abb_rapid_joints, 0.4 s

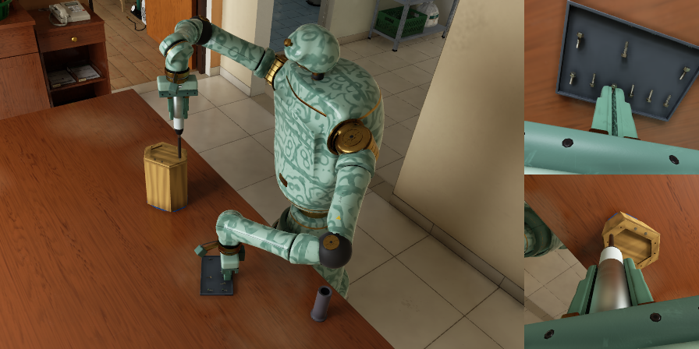R joints 126 27 -93 90 -109 122 -58, 490 -111 371, 0 1 -100, 98 -17 -1, 31. L joints 66 50 -78 105 -144 98 8, 455 246 15, 0 0 -100, -29 -96 0, 2. Torso joints 280. Base. Camera 835 1080 1133, -38 -69 -62, -90 42 9
T_ROB_R: MoveAbsJ [125.6,26.8,-92.8,90.0,-108.7,122.0,-57.7], vmax, fine, tool0;
T_ROB_R: g_MoveTo 30.6;
T_ROB_L: MoveAbsJ [65.7,49.8,-78.2,104.7,-144.3,97.5,7.8], vmax, fine, tool0;
T_ROB_L: g_MoveTo 2.5;
Set_torso [280.4];
Set_base [0.0,0.0,0.0];

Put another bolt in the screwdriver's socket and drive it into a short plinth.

T_ROB_R: MoveAbsJ [125.9,25.6,-93.0,89.1,-108.8,122.2,-57.8], vmax, fine, tool0;
T_ROB_R: g_MoveTo 0.0;
T_ROB_L: MoveAbsJ [65.6,49.8,-78.3,104.5,-144.4,97.5,7.7], vmax, fine, tool0;
T_ROB_L: g_MoveTo 5.2;
